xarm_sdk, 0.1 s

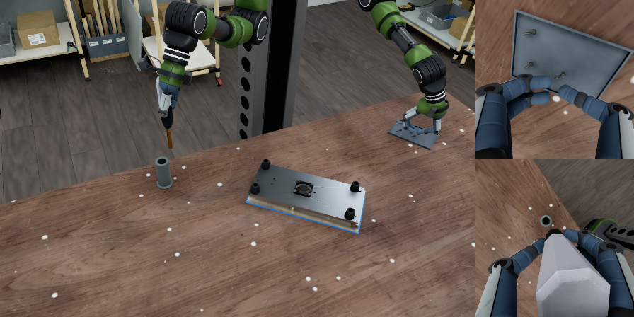R 251 -664 1038, -26 -10 -96, -71 69 12, 19, tips 0 -18 145, 12 20 146, -12 17 146. L 528 105 787, -18 -10 -98, 85 49 -20, 9, tips 0 13 130, 12 -12 130, -12 -12 131. Base. Camera 1071 -1044 1683, -59 44 -68, 59 81 2
right.set_servo_cartesian([251.3, -664.3, 1037.8, 172.7, -14.6, -132.4])
right.set_gripper_position(130)
right.move_thumb(0.0, -17.8, 144.7)
right.move_index(11.5, 19.7, 145.5)
right.move_middle(-11.5, 17.4, 145.7)
left.set_servo_cartesian([528.0, 104.5, 786.7, -168.3, 0.0, 119.8])
left.set_gripper_position(58)
left.move_thumb(0.0, 13.5, 129.7)
left.move_index(11.5, -12.3, 130.2)
left.move_middle(-11.5, -12.2, 130.6)
base.move(0.0, 0.0, 0.0)

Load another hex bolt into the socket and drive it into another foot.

right.set_servo_cartesian([239.2, -687.1, 1021.5, 173.3, -15.5, -136.0])
right.set_gripper_position(30)
right.move_thumb(0.0, 11.3, 130.1)
right.move_index(11.5, -8.0, 131.0)
right.move_middle(-11.5, -0.6, 138.7)
left.set_servo_cartesian([527.9, 104.6, 786.7, -168.3, 0.0, 119.8])
left.set_gripper_position(59)
left.move_thumb(0.0, 13.3, 129.5)
left.move_index(11.5, -12.5, 130.1)
left.move_middle(-11.5, -12.0, 130.5)
base.move(0.0, 0.2, 0.0)
